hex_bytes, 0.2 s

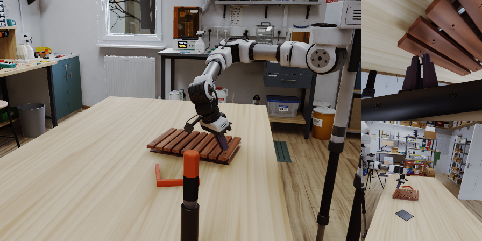R 155 425 1100, 41 89 22, -52 3 85, 6. Base. Camera 494, 0 29 96, 100 -1 0

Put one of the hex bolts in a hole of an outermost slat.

81D7F9812800800800FFF800800800
